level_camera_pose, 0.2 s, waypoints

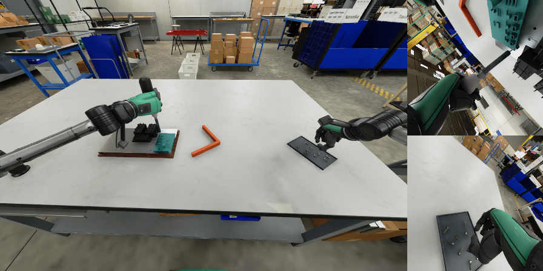R 451 404 364, 1 100 1, 31 -2 95, 3, tips 17 34 106, 18 60 108, 7 43 74, -10 40 66, -21 39 59. L -208 264 486, -27 12 96, -96 -16 -24, 0, tips 16 -62 116, 22 -47 118, 5 -32 116, -10 -38 75, -23 -36 73. Base. Head 2 29. Camera 430, 0 69 72, 100 1 0
R613601341501600501531498595003t500500500i500500500m500500500r500500500l500500500 L448566372473512596404484476000t500500500i500500500m500500500r500500500l500500500 B500500500 E500500

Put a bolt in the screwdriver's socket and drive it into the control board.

R613601341500600502531499595003 L448567372474513596404484476001t509488493i497511494m500501499r500498491l501497487 B500499500 E503500
